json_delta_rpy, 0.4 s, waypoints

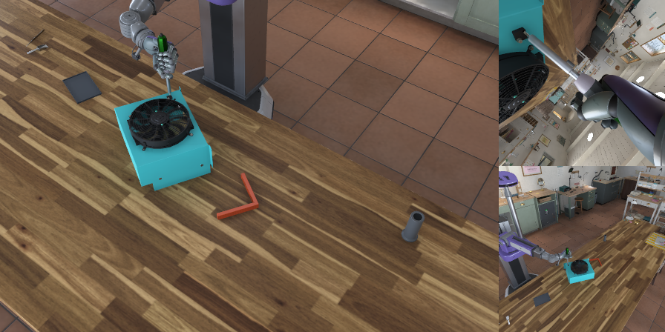R 649 374 282, 76 64 -9, -65 75 -12, 0, tips 35 64 102, 19 32 74, 5 29 74, -8 26 69, -19 28 64. Base. Camera 1497 1298 1344, -52 -37 -77, -59 81 0

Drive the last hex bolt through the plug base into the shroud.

{"arm": {"position": {"x": 0.1, "y": 0.9, "z": -3.4}, "rotation": {"roll": -0.2, "pitch": 0.2, "yaw": 0.0}, "thumb": {"thumb_x": -1.1, "thumb_y": 1.1, "thumb_z": -0.6}, "index": {"index_x": 0.2, "index_y": -0.6, "index_z": -1.8}, "ring": {"ring_x": -0.3, "ring_y": -0.1, "ring_z": -0.4}, "little": {"little_x": 1.9, "little_y": 0.9, "little_z": -6.9}}, "base": {"forward": 0.0, "left": -0.1, "turn_left": 0.0}}
